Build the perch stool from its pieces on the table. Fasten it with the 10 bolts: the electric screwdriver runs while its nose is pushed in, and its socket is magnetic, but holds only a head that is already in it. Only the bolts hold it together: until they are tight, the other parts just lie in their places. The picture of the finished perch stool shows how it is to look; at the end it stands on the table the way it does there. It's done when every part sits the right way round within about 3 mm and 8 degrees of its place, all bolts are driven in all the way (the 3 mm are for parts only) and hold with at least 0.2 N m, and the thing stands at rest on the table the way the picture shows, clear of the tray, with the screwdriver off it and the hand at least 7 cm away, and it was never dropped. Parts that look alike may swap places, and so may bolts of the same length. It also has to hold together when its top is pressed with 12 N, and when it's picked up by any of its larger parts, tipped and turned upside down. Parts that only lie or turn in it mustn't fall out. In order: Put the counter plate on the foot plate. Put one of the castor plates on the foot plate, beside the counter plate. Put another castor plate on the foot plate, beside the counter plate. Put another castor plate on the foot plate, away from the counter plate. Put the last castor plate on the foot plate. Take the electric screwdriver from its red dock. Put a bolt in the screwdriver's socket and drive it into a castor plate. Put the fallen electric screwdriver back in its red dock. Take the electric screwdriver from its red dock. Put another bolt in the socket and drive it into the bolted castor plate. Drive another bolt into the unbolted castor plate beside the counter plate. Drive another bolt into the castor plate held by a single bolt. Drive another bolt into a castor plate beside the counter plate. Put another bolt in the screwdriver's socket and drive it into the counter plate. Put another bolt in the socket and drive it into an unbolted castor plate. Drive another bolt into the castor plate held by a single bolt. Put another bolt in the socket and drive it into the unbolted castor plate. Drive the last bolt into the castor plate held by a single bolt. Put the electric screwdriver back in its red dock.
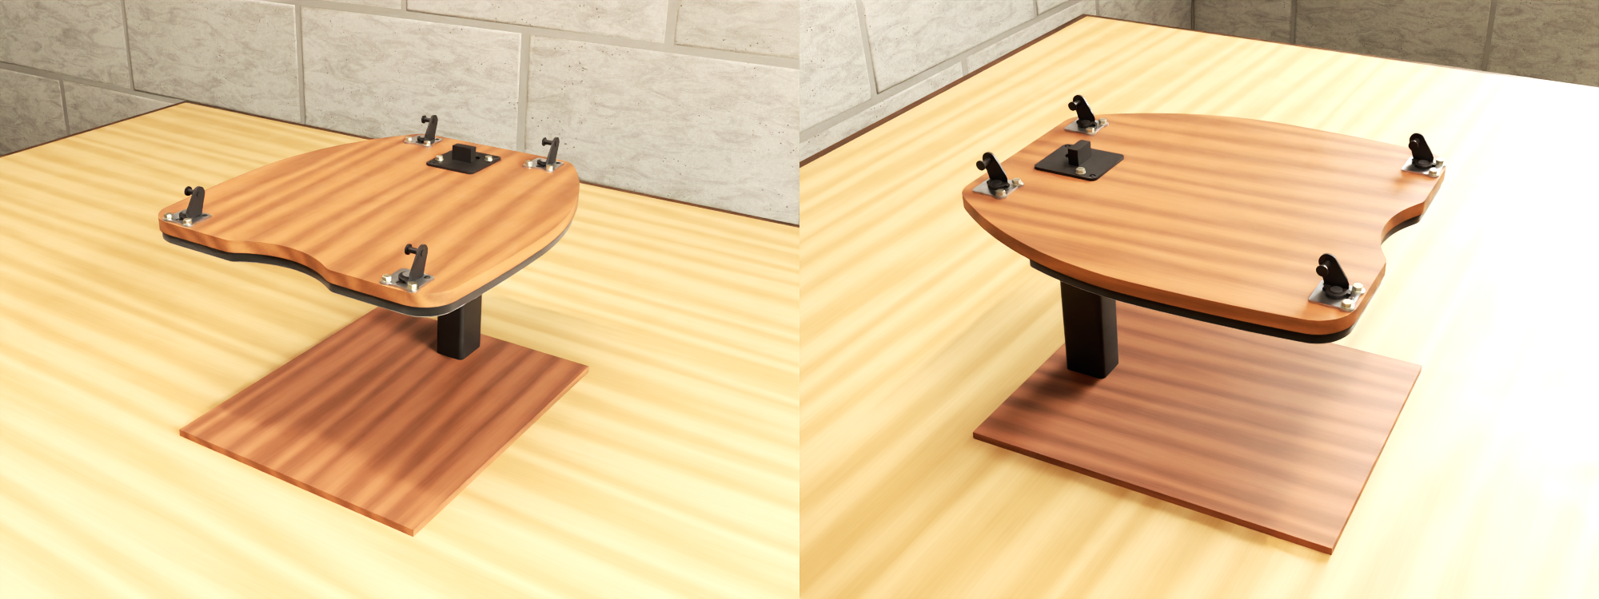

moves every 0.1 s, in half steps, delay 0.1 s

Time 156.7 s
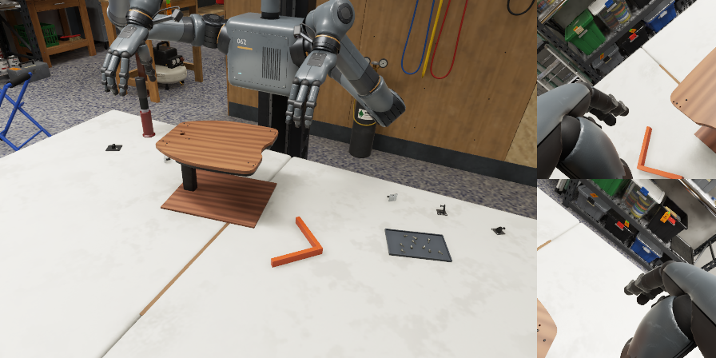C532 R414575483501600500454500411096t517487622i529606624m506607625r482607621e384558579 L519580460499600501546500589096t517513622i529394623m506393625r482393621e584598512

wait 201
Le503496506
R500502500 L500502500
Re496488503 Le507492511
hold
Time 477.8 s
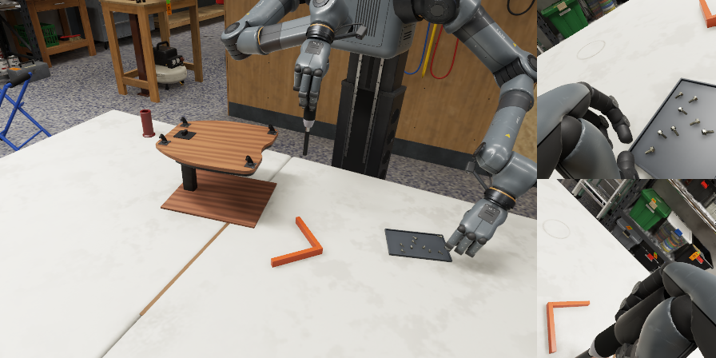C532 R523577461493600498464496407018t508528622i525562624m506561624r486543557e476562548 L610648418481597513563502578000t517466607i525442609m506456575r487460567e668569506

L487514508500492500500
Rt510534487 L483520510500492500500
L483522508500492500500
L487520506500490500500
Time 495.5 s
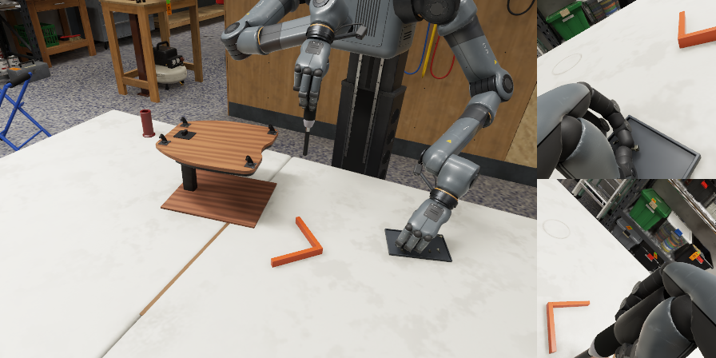C532 R523577461493600498464496407018t509528622i525563624m506561624r486543557e476562548 L584655426477597508558506581000t517460607i524449609m506456567r487459559e657582512

L500486502m500500497r500499498
L500484500m500499498
L500484500m500499498r500499498
L500490500
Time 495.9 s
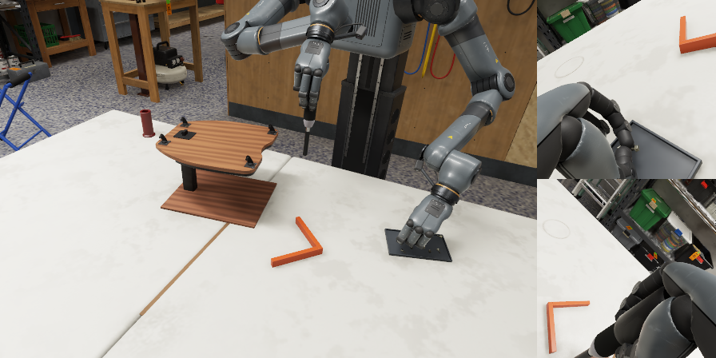C532 R523577461493600498464496407018t509528622i525563624m506561624r486543557e476562548 L584651426477597509558506581000t517460607i524449609m506455564r487458557e658581512

hold
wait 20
Li500505497
hold
hold
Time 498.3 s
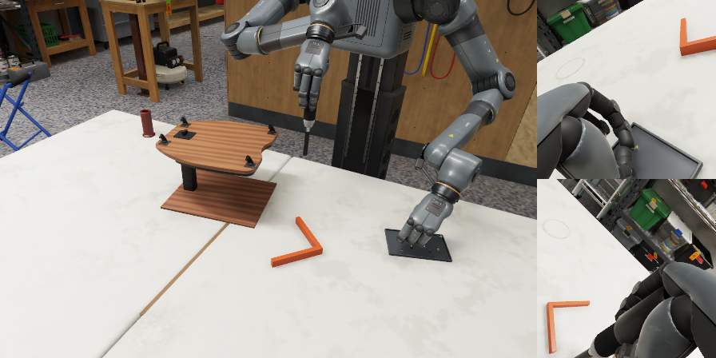C532 R523577461493600498464496407018t509528622i525563624m506561624r486543557e476562548 L584651426477597509558506581000t517460607i524449609m506455563r486457556e658581512

Li500504498
L494492501506502503500
L488484502514502504500
L477478503522502505500t501497499
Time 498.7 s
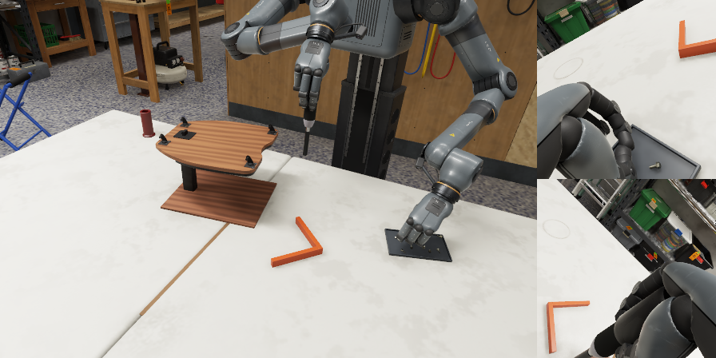C532 R523576461493600498464496407018t509528622i525563624m506561624r486543557e476562548 L582649427476596514559503581000t517459606i524451608m506455563r486457556e659580510

L467474508529504508500
L452470512535504510500
L444470515535504510500t501497499i500503498
L437472516535504508500
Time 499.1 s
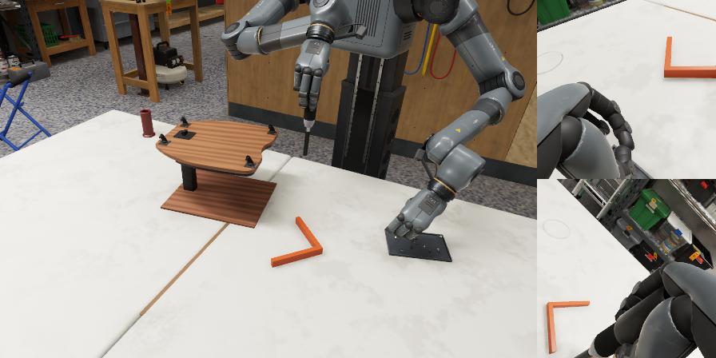C532 R523577461493600498464496407018t509528622i525563624m506561624r486543557e476562548 L572643430470588537561488578000t517459607i524451608m506455563r486457556e657578500

L435474518535504508500
L435474520533502510500
Rm500484491 L437472520533502510500t501497499
L439470523533504508500
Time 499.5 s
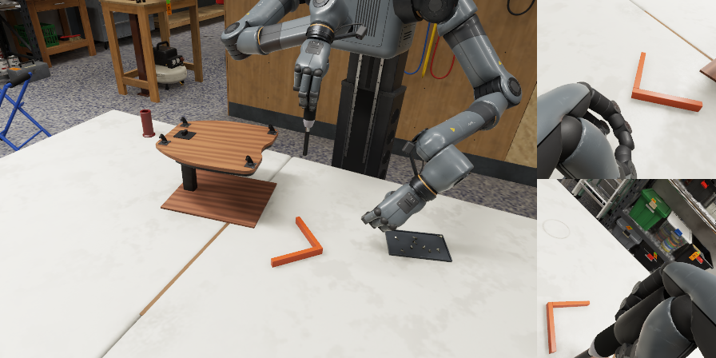C532 R523577461493600498464496407018t509528622i525563624m506561624r486543557e476562548 L558637435466573559564473571000t517459607i524451608m506455563r486457556e649580491

L440468527533504508500
L440470531535504508500
L442472531535504510500
L443472535533502510500
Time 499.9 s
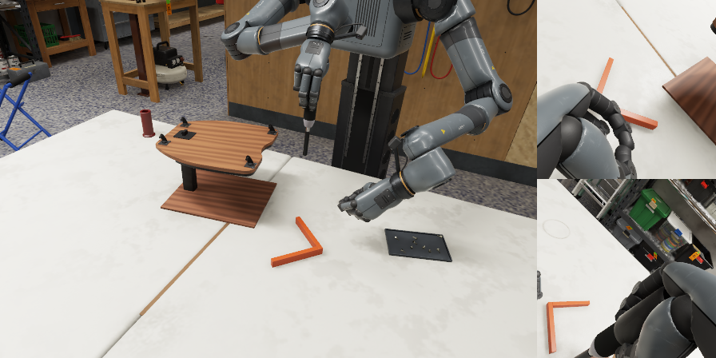C532 R523577461493600498464496407018t509527622i525562624m506561624r486543557e476562548 L544630442464552577569460560000t517459607i524450608m506455563r486457556e640582486

L447472538533502508500
L449474540533504508500
L451474538533504510500
Rm500484492 L455476535533502510500
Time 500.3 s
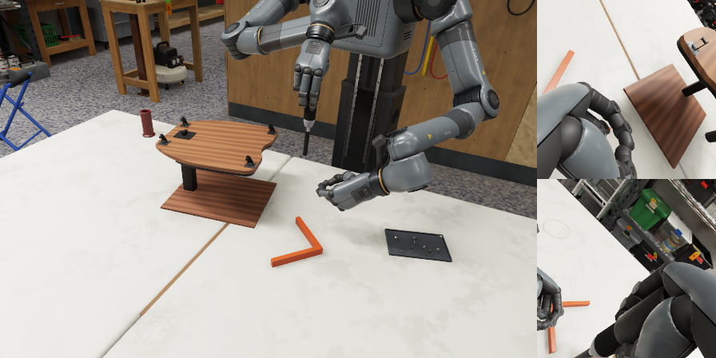C532 R523576461493600498464496407018t509527622i525562624m506561624r486543557e476562548 L533623451463529588573451547000t517459607i524450608m506455563r486457556e632585484

L462480532535502510500
L470482531533504508500
L476484529533504508500
L483488524527502507500
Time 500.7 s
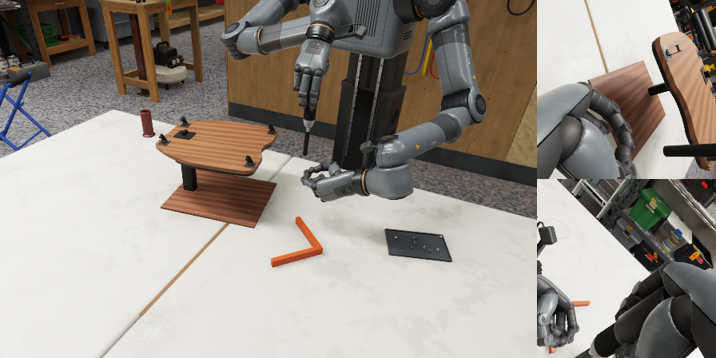C532 R523577461493600498464496407018t509527622i525562624m506561624r486543557e476562548 L525618458464502593578446531000t517459607i524450608m506455563r486457556e624588485

L490492519519502506500
L495494511512502503500
L497498506
hold
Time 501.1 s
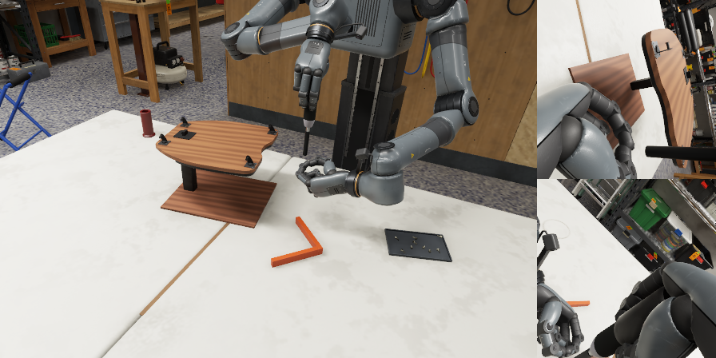C532 R523577461493600498464496407018t509527622i525562624m506561624r486543557e476562548 L524617461466491593580445524000t517459607i524450608m506455563r486457556e622589486

hold
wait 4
L498500504
L493500509
L488500515
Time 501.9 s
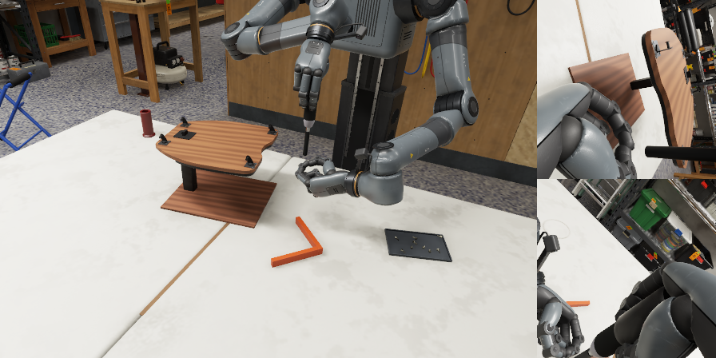C532 R523577461493600498464496407018t509527622i525562624m506561624r486543557e476562548 L523617461466492593580445525000t517459607i524450608m506455563r486457556e622589486

L490500513
L495500509
L499498506
L500496504
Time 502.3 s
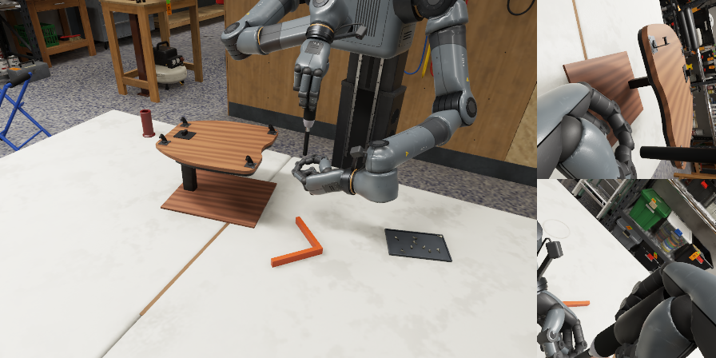C532 R523577461493600498464496407018t509527622i525562624m506561624r486543557e476562548 L521617463466492593580445525000t517459607i524450608m506455563r486457556e622589487

L500496502
L502496502
hold
hold
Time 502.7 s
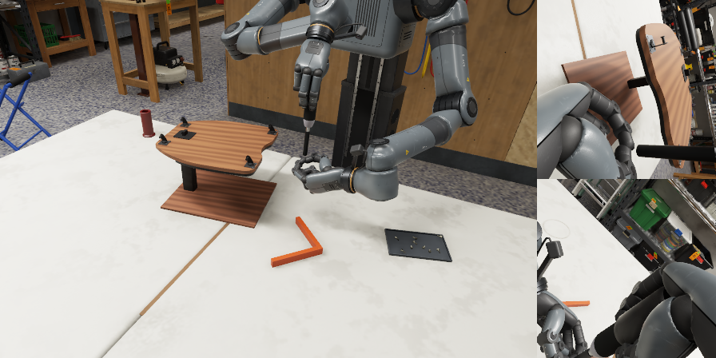C532 R523577461493600498464496407018t509527622i525562624m506561624r486543557e476562548 L522617464465492593580445525000t517459607i524450608m506455563r486457556e622589487

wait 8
R500500500
hold
R500498502
hold
hold
R500498500
